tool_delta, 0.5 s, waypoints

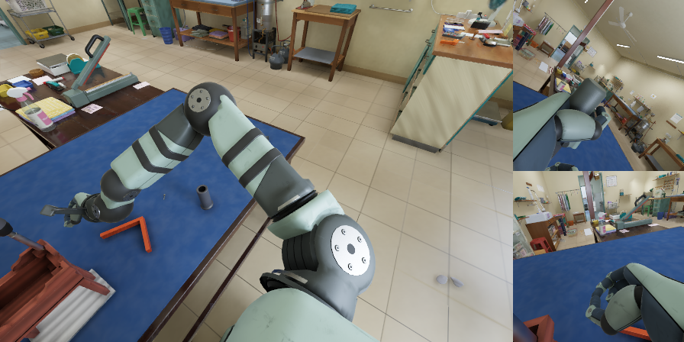R -473 465 250, -73 57 -38, -42 7 90, 0, tips 14 34 90, 17 43 92, 6 37 56, -8 35 50. L -444 269 217, 52 -4 85, 85 1 -52, 0, tips 29 -55 86, 17 -33 56, 5 -32 56, -8 -30 50. Base. Head -57 48. Camera 1417, 0 74 67, 100 0 0

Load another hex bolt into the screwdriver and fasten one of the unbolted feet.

R500500500t500502499i500497498m500500500r500500500 L492501500500499500500t499499499i500494492m500493492r499491495 B500500500
